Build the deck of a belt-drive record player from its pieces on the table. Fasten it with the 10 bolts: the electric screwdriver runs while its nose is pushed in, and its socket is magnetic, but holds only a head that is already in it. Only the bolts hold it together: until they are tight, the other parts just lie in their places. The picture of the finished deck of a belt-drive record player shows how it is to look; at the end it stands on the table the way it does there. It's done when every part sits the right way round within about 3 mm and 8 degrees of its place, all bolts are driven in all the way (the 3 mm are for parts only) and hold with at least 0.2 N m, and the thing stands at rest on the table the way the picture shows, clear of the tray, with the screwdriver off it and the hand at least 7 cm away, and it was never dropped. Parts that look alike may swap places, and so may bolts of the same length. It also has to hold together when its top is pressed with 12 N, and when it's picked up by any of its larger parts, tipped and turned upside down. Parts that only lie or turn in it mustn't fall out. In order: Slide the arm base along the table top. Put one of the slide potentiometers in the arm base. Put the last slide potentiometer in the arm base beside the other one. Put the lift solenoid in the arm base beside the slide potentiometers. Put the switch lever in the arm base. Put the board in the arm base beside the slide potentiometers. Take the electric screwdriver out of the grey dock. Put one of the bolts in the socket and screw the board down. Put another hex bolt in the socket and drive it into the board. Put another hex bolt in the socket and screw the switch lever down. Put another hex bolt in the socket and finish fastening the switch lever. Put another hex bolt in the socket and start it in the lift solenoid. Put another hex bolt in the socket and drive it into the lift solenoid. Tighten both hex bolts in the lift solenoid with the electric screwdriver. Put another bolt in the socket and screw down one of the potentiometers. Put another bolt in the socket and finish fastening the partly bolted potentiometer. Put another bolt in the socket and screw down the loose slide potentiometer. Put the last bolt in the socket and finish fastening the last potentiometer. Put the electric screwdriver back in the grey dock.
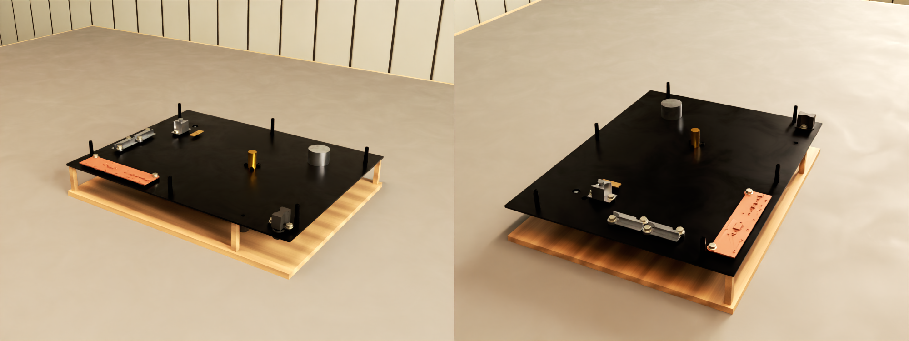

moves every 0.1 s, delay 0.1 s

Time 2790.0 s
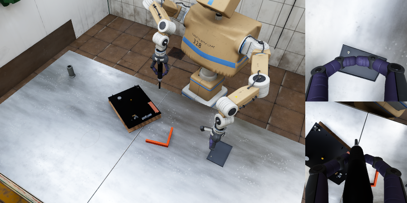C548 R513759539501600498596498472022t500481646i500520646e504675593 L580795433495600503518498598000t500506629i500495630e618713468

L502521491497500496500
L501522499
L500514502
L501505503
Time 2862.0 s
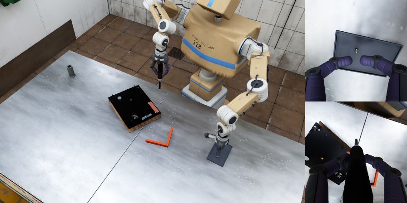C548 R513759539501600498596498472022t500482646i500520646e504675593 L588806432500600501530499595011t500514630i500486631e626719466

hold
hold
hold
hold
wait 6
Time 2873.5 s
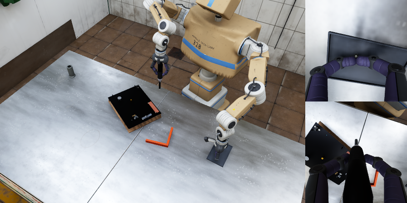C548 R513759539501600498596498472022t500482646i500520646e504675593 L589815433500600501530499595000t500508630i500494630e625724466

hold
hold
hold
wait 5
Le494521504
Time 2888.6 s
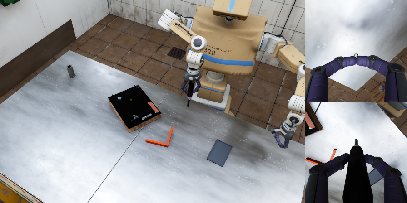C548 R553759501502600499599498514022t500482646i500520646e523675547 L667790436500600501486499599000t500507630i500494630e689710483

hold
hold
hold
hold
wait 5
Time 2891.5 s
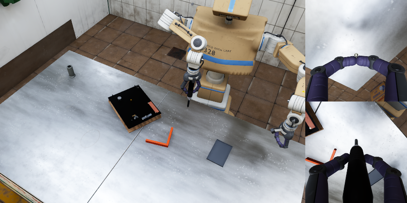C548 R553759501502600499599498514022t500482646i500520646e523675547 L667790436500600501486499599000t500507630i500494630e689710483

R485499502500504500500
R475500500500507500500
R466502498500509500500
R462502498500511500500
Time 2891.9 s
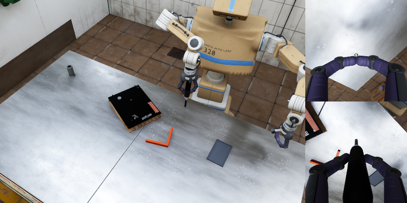C548 R546759501502600499600498507022t500482646i500520646e517676548 L667790436500600501486499599000t500507630i500494630e689710483

R461502498500511500500
R462501498499511500500
R461502500499511500500
R460503501500511500500
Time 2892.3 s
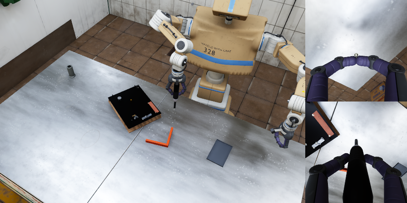C548 R530761500502600498600498491022t500482646i500520646e509679551 L667790436500600501486499599000t500507630i500494630e689710483

R461503500500511500500
R461503500500511501500
R461503500500511501500e493505502
R461503500500511500500
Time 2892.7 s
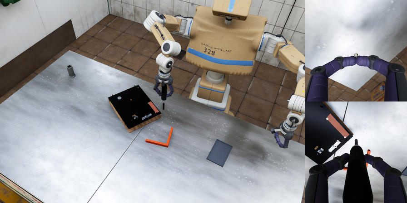C548 R513763499502600498597498475022t500482646i500520646e503681553 L667790436500600501486499599000t500507630i500494630e689710483

R463503501499510500500
R471505502499508501500
R484506501500505501500
R494505501
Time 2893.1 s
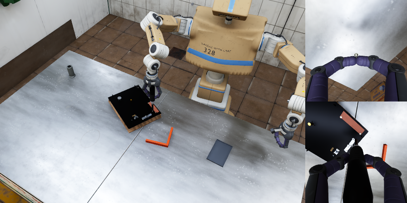C548 R499766499502600497592498462022t500482646i500520646e500684554 L667790437500600501486499599000t500507630i500494630e689710483

hold
hold
hold
hold
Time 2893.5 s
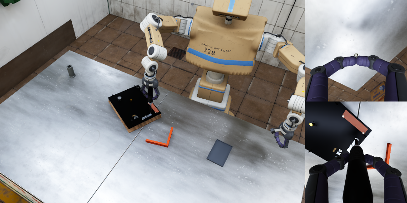C548 R498767499501600498592498461022t500482646i500520646e500685554 L667790437500600501486499599000t500507630i500494630e689710483

hold
hold
hold
hold
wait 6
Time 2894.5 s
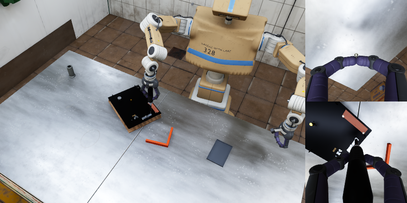C548 R499767499501600498592498461022t500482646i500520646e500684554 L667790437500600501486499599000t500507630i500494630e689710483

hold
hold
hold
hold
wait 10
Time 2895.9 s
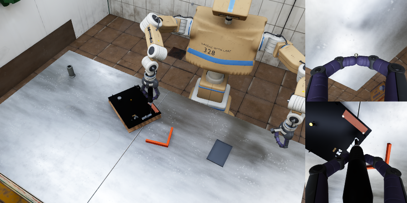C548 R499767499501600498592498461022t500482646i500520646e500684554 L667790437500600501486499599000t500507630i500494630e689710483

hold
hold
hold
hold
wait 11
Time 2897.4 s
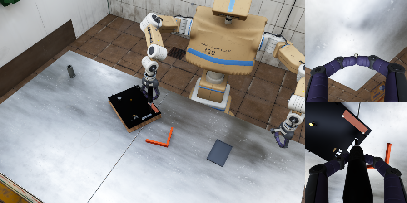C548 R499767499501600498592498461022t500482646i500520646e500684554 L667790437500600501486499599000t500507630i500494630e689710483

hold
hold
hold
hold
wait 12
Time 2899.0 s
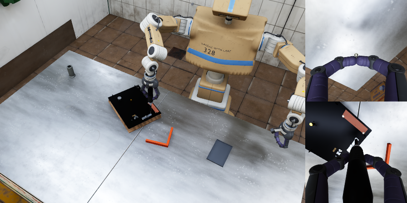C548 R499767499501600498592498461022t500482646i500520646e500684554 L667790437500600501486499599000t500507630i500494630e689710483

hold
hold
hold
hold
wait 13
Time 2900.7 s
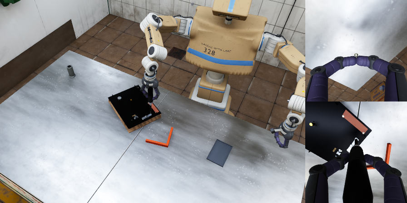C548 R499767499501600498592498461022t500482646i500520646e500684554 L667790437500600501486499599000t500507630i500494630e689710483

hold
hold
hold
hold
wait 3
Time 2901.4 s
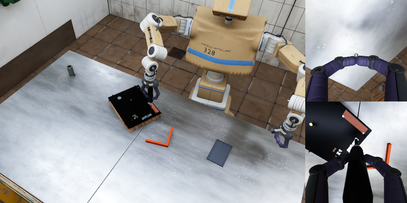C548 R499767499501600498592498461022t500482646i500520646e500684554 L667790437500600501486499599000t500507630i500494630e689710483

hold
hold
hold
hold
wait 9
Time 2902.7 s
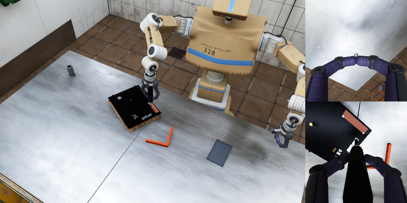C548 R499767499501600498592498461022t500482646i500520646e500684554 L667790437500600501486499599000t500507630i500494630e689710483

hold
hold
hold
hold
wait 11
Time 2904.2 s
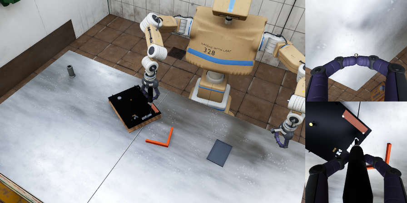C548 R499767499501600498592498461022t500482646i500520646e500684554 L667790437500600501486499599000t500507630i500494630e689710483

hold
hold
hold
hold
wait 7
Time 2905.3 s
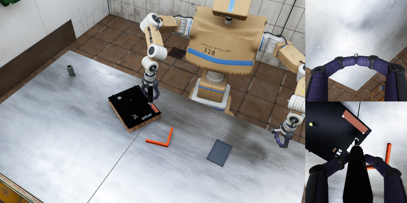C548 R499767499501600498592498461022t500482646i500520646e500684554 L667790437500600501486499599000t500507630i500494630e689710483

hold
hold
hold
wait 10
Li500509494
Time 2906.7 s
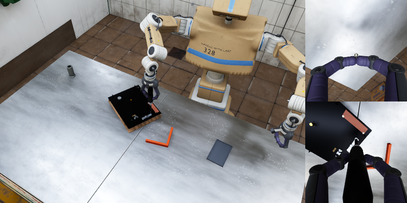C548 R499767499501600498592498461022t500482646i500520646e500684554 L667790437500600501486499599000t500507630i500494630e689710483

hold
hold
hold
hold
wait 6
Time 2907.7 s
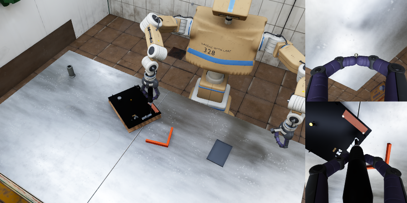C548 R499767499501600498592498461022t500482646i500520646e500684554 L667790437500600501486499599000t500507630i500494630e689710483

hold
hold
hold
hold
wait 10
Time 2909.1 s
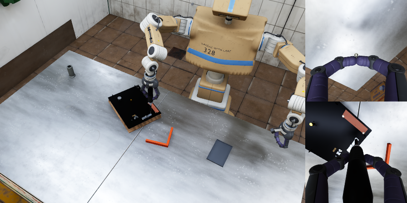C548 R499767499501600498592498461022t500482646i500520646e500684554 L667790437500600501486499599000t500507630i500494630e689710483

hold
hold
hold
hold
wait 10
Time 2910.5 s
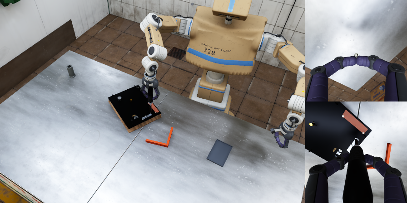C548 R499767499501600498592498461022t500482646i500520646e500684554 L667790437500600501486499599000t500507630i500494630e689710483

hold
hold
hold
hold
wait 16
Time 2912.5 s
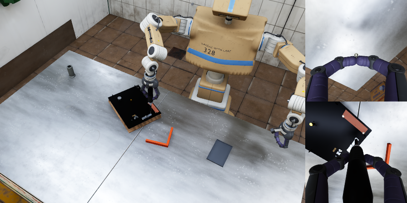C548 R499767499501600498592498461022t500482646i500520646e500684554 L667790437500600501486499599000t500507630i500494630e689710483

hold
hold
hold
hold
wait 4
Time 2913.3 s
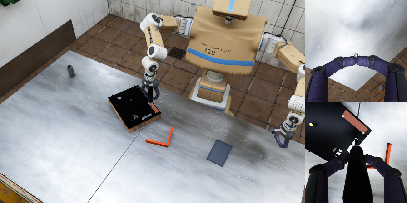C548 R499767499501600498592498461022t500482646i500520646e500684554 L667790437500600501486499599000t500507630i500494630e689710483

hold
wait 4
Li500509493
hold
hold
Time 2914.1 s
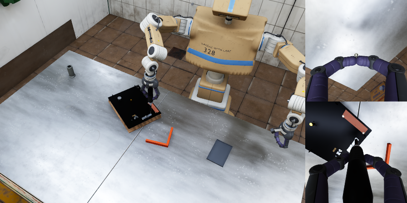C548 R499767499501600498592498461022t500482646i500520646e500684554 L667790437500600501486499599000t500507630i500494630e689710483

Lt500497499
hold
hold
hold
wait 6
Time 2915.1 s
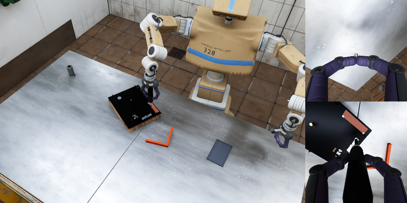C548 R499767499501600498592498461022t500482646i500520646e500684554 L667790437500600501486499599000t500507630i500494630e689710483

hold
hold
hold
hold
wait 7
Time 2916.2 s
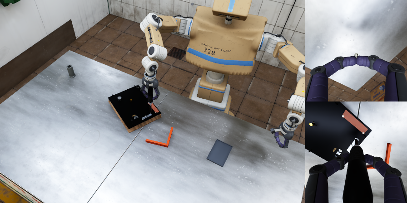C548 R499767499501600498592498461022t500482646i500520646e500684554 L667790437500600501486499599000t500507630i500494630e689710483

hold
hold
hold
hold
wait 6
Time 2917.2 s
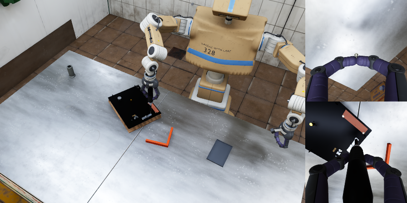C548 R499767499501600498592498461022t500482646i500520646e500684554 L667790437500600501486499599000t500507630i500494630e689710483

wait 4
R500499502
R499501502499500499500
R498504503
R499506503
R500505502
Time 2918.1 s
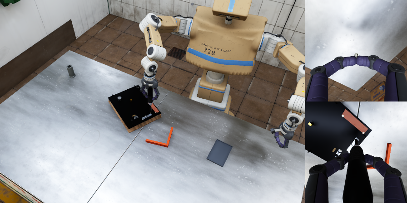C548 R498769499502600497592497461022t500482646i500520646e498686554 L667790437500600501486499599000t500507630i500494630e689710483

R500502502
hold
hold
hold
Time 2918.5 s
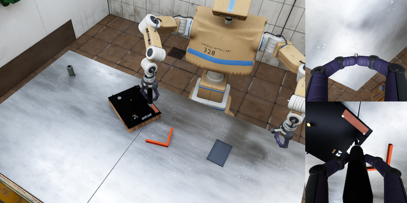C548 R498770499502600497592497461022t500482646i500520646e498686554 L667790437500600501486499599000t500507630i500494630e689710483

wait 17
R501498501
R501498500
R501499501
R501500502
R500501502
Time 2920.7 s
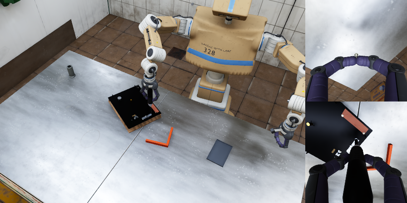C548 R498770499502600497592497461022t500482646i500520646e498687554 L667790436500600501486499599000t500507630i500494630e689710483

R500501502
R501502502
R502502502
R502502501
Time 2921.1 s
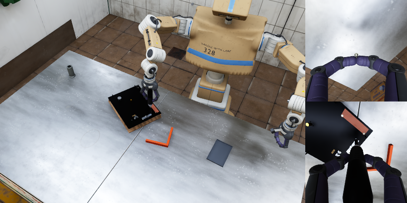C548 R498772499502600497592497461022t500482646i500520646e498687554 L667790437500600501486499599000t500507630i500494630e689710483

R500498502
hold
hold
hold
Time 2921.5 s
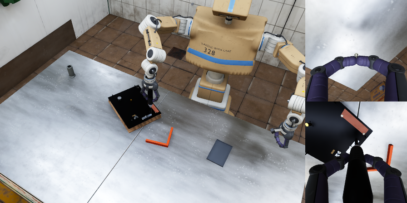C548 R498772499502600497592497461022t500482646i500520646e498687554 L667790436500600501486499599000t500507630i500494630e689710483

hold
R501498501
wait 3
Lt500496498
hold
R500498502
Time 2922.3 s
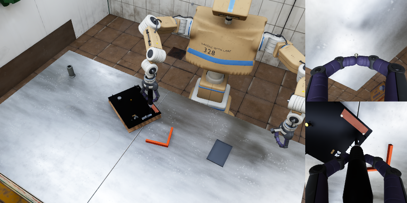C548 R499772499502600497592497461022t500482646i500520646e498687554 L667790437500600501486499599000t500507630i500494630e689710483

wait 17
R501498502
hold
R501498502
R501498503
R501499502
hold
R500499502500500499500
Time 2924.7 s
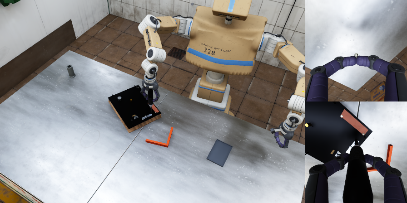C548 R499772499502600497592497461022t500482646i500520646e498687554 L667790437500600501486499599000t500507630i500494630e689710483

R500499502
hold
hold
hold
hold
